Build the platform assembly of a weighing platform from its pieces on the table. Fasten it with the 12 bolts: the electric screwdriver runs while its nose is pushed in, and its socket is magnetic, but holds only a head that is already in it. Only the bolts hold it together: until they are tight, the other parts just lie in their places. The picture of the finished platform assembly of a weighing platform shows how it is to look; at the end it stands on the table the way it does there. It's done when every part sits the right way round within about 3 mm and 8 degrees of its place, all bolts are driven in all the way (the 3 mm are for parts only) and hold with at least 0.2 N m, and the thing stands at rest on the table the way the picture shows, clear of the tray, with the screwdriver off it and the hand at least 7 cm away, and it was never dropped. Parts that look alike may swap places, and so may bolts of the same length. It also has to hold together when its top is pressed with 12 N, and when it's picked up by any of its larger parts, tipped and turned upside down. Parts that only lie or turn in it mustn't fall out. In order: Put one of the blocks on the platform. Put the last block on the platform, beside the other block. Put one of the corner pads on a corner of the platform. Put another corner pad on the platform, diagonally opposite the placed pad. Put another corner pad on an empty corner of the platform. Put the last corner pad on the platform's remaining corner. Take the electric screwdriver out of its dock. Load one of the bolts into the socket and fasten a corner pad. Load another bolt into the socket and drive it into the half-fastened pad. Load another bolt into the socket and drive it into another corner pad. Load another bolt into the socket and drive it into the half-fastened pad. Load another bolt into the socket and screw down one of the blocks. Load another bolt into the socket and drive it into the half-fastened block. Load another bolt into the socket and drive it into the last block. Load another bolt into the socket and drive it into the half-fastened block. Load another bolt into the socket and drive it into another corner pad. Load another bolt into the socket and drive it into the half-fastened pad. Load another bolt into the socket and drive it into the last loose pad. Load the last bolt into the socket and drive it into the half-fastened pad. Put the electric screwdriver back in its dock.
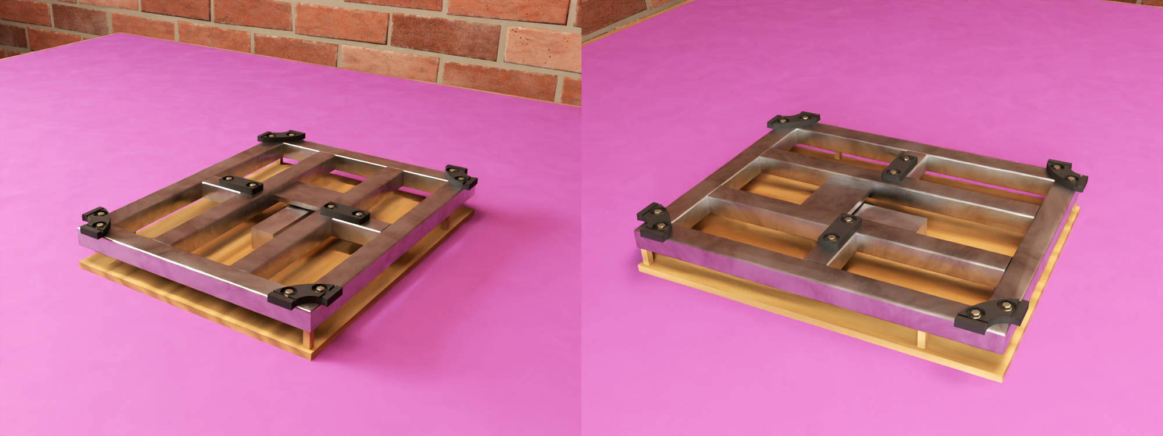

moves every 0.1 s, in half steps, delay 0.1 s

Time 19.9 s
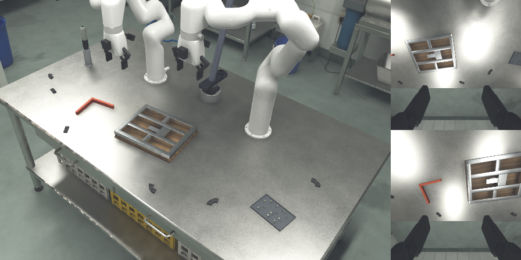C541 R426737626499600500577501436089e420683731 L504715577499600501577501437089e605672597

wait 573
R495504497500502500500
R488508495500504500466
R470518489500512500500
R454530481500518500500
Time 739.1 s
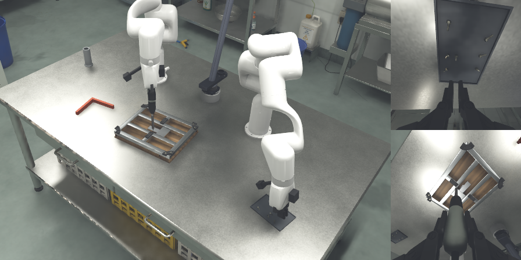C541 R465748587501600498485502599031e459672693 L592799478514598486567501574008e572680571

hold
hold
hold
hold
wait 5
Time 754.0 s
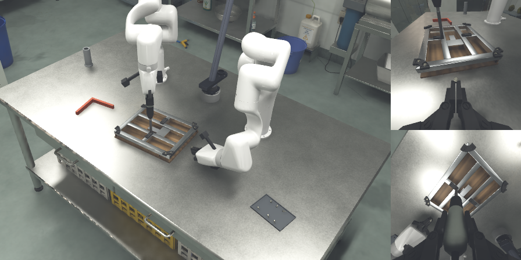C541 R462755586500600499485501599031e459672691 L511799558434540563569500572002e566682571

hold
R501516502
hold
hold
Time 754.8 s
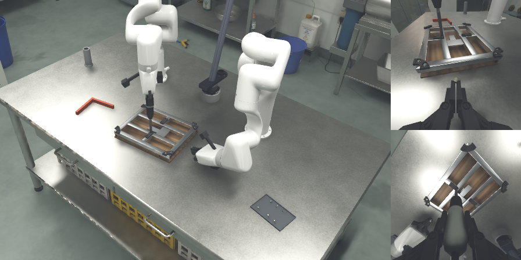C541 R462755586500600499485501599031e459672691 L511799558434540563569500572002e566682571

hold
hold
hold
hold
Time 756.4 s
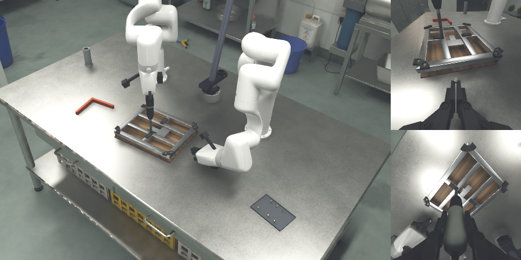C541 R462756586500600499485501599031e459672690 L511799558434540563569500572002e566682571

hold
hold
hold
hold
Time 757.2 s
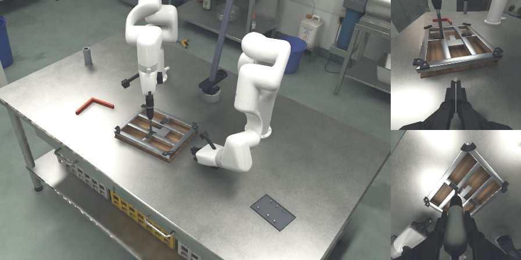C541 R462756586500600499485501599031e459672690 L511799558434540563569500572002e566682571

hold
R501514502
hold
hold
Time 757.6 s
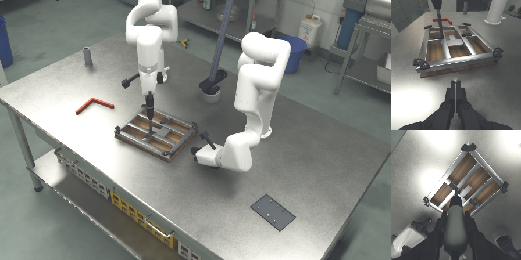C541 R462756586500600499484501599031e459672691 L511799558434540563569500572002e566682571

hold
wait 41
R502512501
R502510501
R502504501
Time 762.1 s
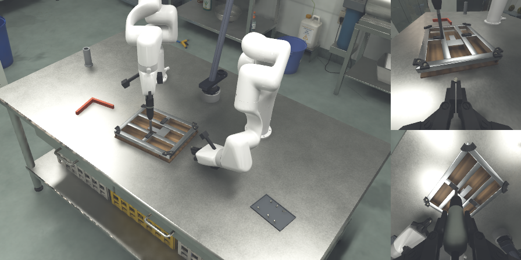C541 R462756586500600499485501599031e459672691 L511799558434540563569500572002e566682571

R502492501
R504480501
R513466495500496500500
R529452486500490500500
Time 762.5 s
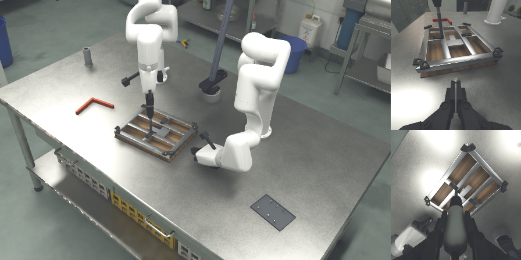C541 R463754586500600498485502599031e459672692 L512799558434540563569500572002e566682571

R549460475500480500500
R566472466502474499500
R577476461500470500500
R583478460500468500500
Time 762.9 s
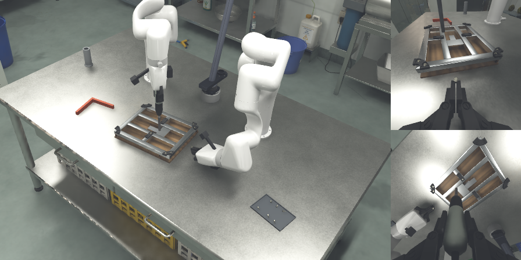C541 R474746580501600499469501595031e460673687 L511799558434540563569500572002e566682571

R583484460500468500500
R581492460500468500500
R582498458498468499500
R584502459499468498500
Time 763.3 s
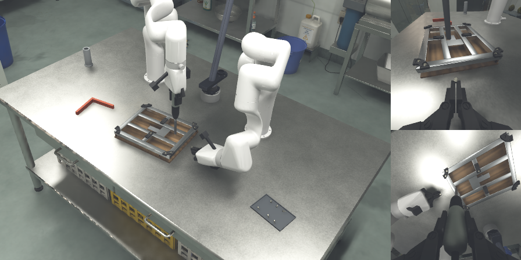C541 R492743571501600499447501585031e464678676 L511799558434541563569500572002e566682571

R576508459500470500500
R563508465498474501500
R545506476498482501500
R526500487498490501500
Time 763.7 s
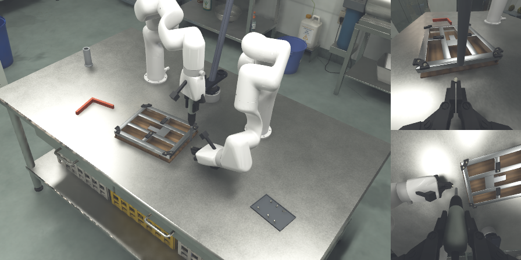C541 R508745564501600499430501572031e469687664 L511799558434541563569500572002e566682571

R511498493
hold
hold
hold
hold
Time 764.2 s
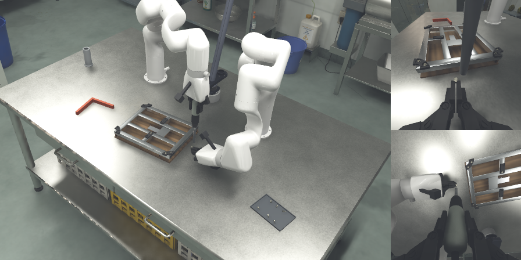C541 R510745562501600499428502570031e471690662 L512799558434540563569500572002e566682571

hold
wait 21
R498500499500492500500
R497502497500480500500
R494508493502458499500
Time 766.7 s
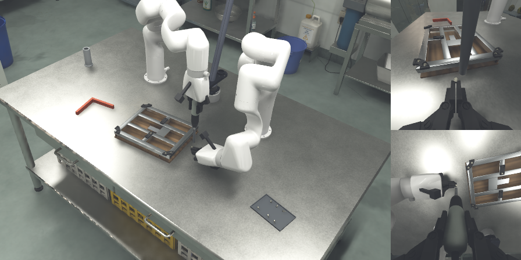C541 R510746562501600499425502567031e471690662 L511799558434540563569500572002e566682571

R492512492502438499500
R490514492500434500500
R495512495499438498500
R499510498499450498500 L500498500
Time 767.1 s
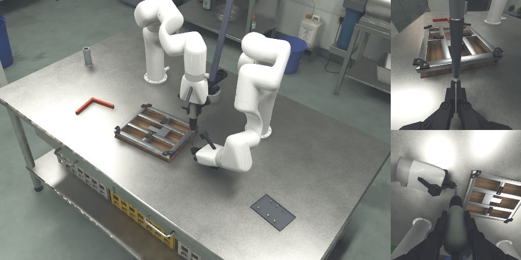C541 R508748560501600500404501528031e470691660 L511799558434540563569500572002e566682571

R498508499500466500500
R502502499500480500500
R502500499
R500500500500516500500
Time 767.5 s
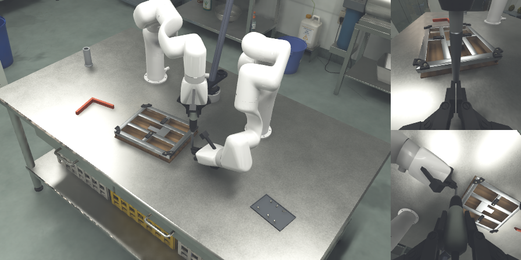C541 R508750560501600501400501506031e469692659 L512799558434541563569500572002e566682571

R499500498500542500500
R500500500500558500500
R501500502498560501500
R501500502498558501500
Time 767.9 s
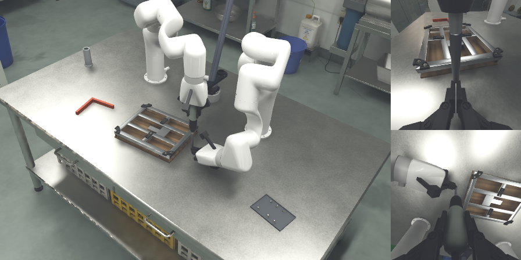C541 R508751560501600500407501538031e469692659 L511799558434541563569500572002e566682571

R498498501500558500500
R498498499500558500500
R499498498500558500500
R499498498500558500500
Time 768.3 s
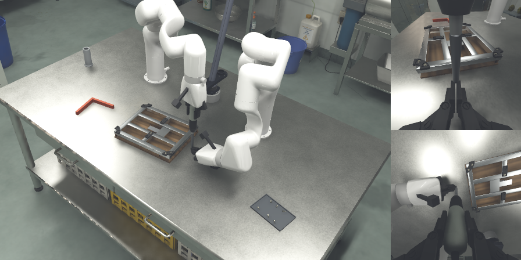C541 R508750560501600499432501574031e470691661 L511799558434540563569500572002e566682571

R500498500498560501500
R501500502499558502500
R501500502500560500500
R500500500500560500500
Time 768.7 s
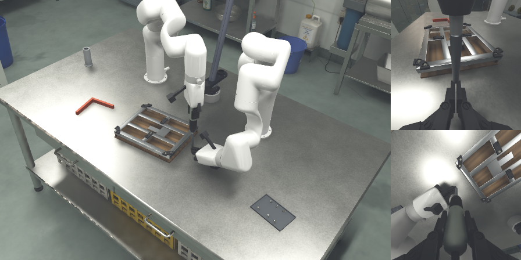C541 R508751561501600498472502596031e472690661 L511799558434540563569500572002e566682571

R500498500500558500500
R500498500501558502500
R500500500500560500500
R499500498500560500500
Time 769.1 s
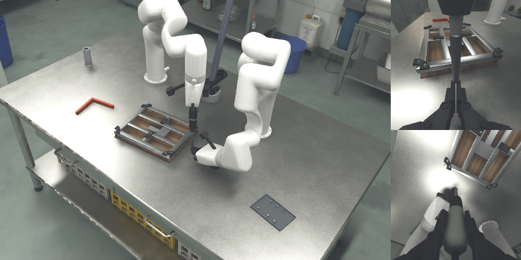C541 R508751561500600498517502599031e474690662 L511799558434540563569500572002e566682571

R500500500500558500500
hold
R501500502500502500500
R500502500500494500500
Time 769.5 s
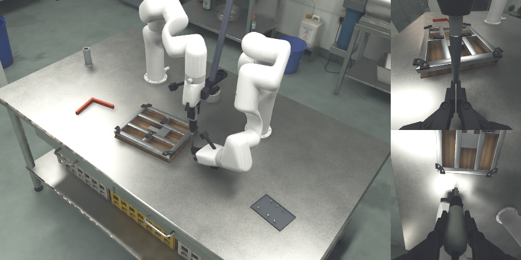C541 R508751561500600498546502589031e475690662 L511799558434541563569500572002e566682571

R500502500500494500500
R500500500500484500500
R500500500500470500500
R500500500500462500500
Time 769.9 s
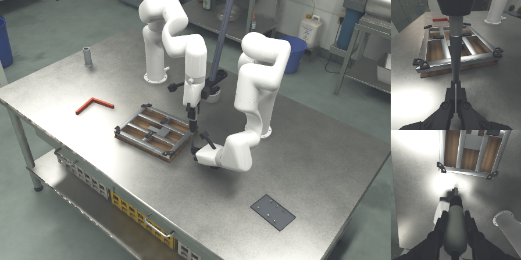C541 R508751561500600498537502593031e474690662 L511799558434541563569500573002e566682571

R500500500500460500500
R500500500500460500500
R500500500500460500500
R500500500500460500500
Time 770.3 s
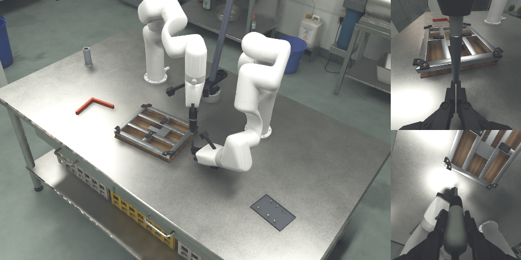C541 R508751561500600498507502600031e474690662 L511799558434541563569500572002e566682571

R500500500500460500500
hold
R498500501500502500500
hold
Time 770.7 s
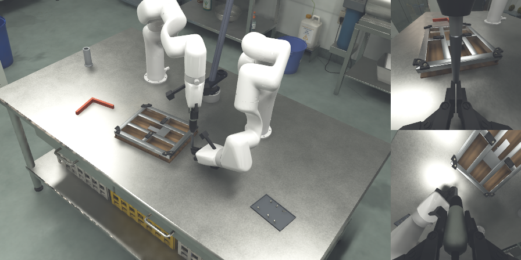C541 R508751561501600498486502599031e473690661 L511799558434541563569500573002e566682571

R500500500500504500500
hold
hold
hold
L500500500500500500508
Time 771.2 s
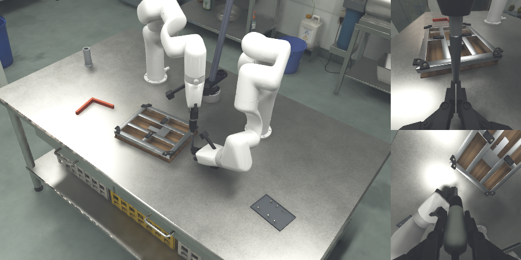C541 R508751561501600498489502599031e473690662 L511799558434541563569500572002e566682571

hold
R500500500
hold
hold
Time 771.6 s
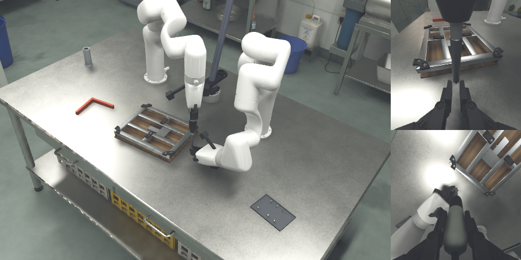C541 R508751561501600499489501599031e473690661 L511799558434541563569500572014e566682571

R500492500 L505500495
R500488500 L513498488
R499480498 L526494475
R501472498 L538490463
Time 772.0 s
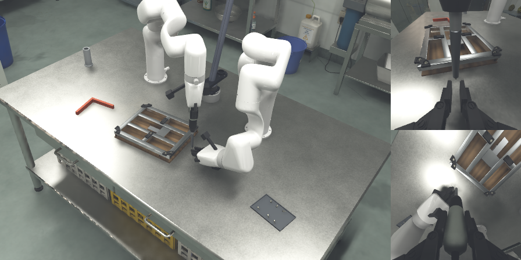C541 R508750561501600498489502599031e473690662 L513798556434541563569500572014e566682570

R502472499 L536492462
R502480499 L524494473
R500490500 L513498486
hold
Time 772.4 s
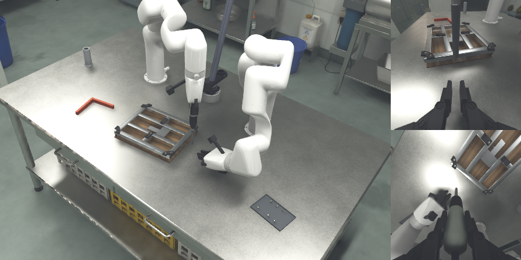C541 R508745560501600498489502599031e473691661 L520797550434541563569500573014e568682568

hold
hold
R500498500
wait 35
R497496503 L504498499501500498500
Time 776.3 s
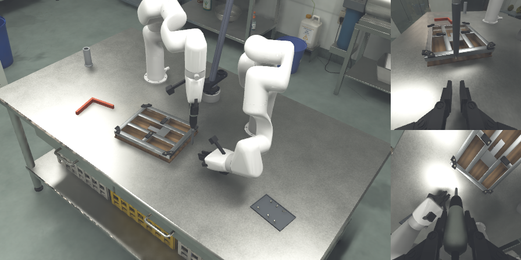C541 R508745560501600498489502599031e473691661 L520797549434541563569500572014e569683568

R487496505 L509498494502500493500
R468492512 L523494484506496482497
R446490524 L543490474512492466500
R428488533500498500500 L561486464514488451500
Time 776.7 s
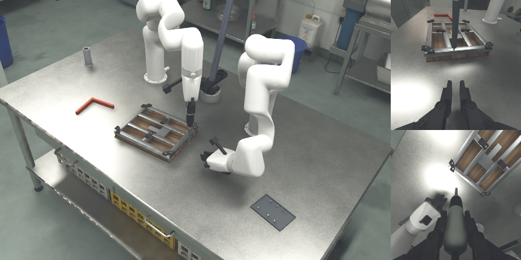C541 R503744563501600498489502599031e472689663 L524796547437545563567490574011e569682569

R420492535 L567486458514486443500
R416498536500498500500 L574486452514482436500
R416500536500498500500 L578488449514478434500e499494513
R416506536 L580490448510476435500
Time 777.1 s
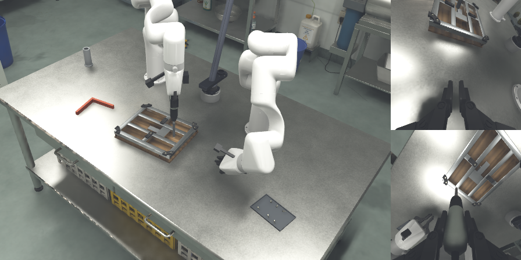C541 R486743570501600498487502599031e465680674 L539793538452562562545457578011e572679573

R417512538500498500500 L580492450506474436500
R418514536 L581496452504470437500
R428516531500498500500 L577500453503470439500
R443516525502498501500 L581502448498468438500
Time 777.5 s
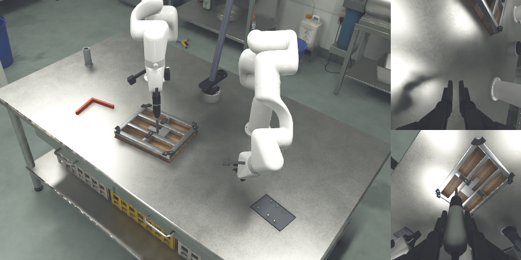C541 R468746578501600498486503599031e460675684 L556791527472577557503441581011e572678574

R463510516 L580504448495466439500
R485502506 L580508450491464440500
R494500502 L581512452487464443500e477510491
L580516450483462444500
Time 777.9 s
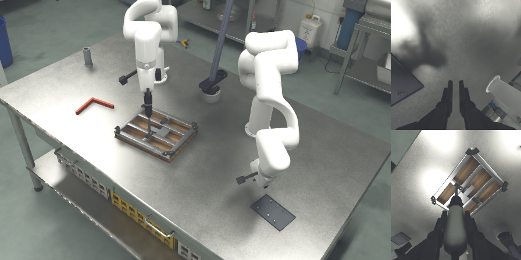C541 R461749581500600499485501599031e459673687 L573793516494587549457453577011e570679573

L580518448482462445500
R500498500 L574518452481464449500
L562516459481468458500
L548512469483476467500
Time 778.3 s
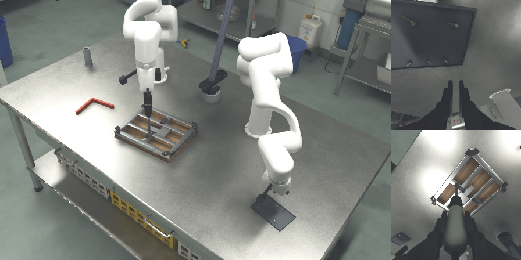C541 R461749581500600499485501599031e459673687 L589796506515591539425485564011e564683570

L532508479488486478500
L516504490493494489500
hold
hold
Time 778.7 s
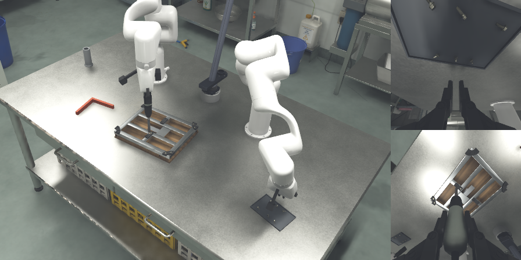C541 R461749581500600499485501599031e459673687 L595798501524591534418500557011e561685568

hold
hold
hold
hold
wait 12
